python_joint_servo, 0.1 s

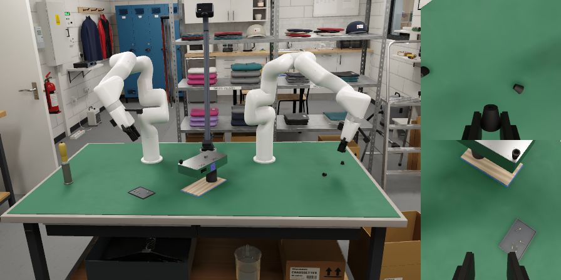R joints 16 -25 -27 135 19 73 -106, 402 -316 269, 0 50 -87, 100 0 0, 34. L joints -27 11 -36 117 6 70 -4, 262 707 151, -13 -24 -96, 89 -46 0, 19. Camera 2058 201 797, -94 -8 -32, -8 100 -3
right.servo_j([0.273, -0.444, -0.479, 2.364, 0.327, 1.280, -1.842])
right.gripper.move(0.034)
left.servo_j([-0.474, 0.200, -0.637, 2.037, 0.112, 1.224, -0.076])
left.gripper.move(0.019)

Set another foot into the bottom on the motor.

left.servo_j([-0.428, 0.133, -0.618, 2.042, 0.098, 1.395, 0.031])
left.gripper.move(0.011)
